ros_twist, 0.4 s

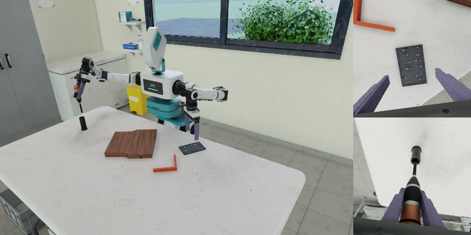R 607 -300 261, 53 1 -85, -2 100 0, 36. L 356 520 110, 0 0 -100, -48 -88 0, 116. Base. Camera 1435 1323 875, -68 -58 -44, -63 77 -4

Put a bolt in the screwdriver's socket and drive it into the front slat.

right_twist: {linear: {x: -0.022, y: 0.068, z: 0.041}, angular: {x: 0.00, y: 0.00, z: 0.08}}
right_gripper: {position: 0.000}
left_twist: {linear: {x: 0.000, y: 0.000, z: 0.000}, angular: {x: 0.00, y: 0.00, z: 0.00}}
left_gripper: {position: 0.116}
cmd_vel: {linear: {x: 0.000, y: 0.000}, angular: {z: 0.000}}
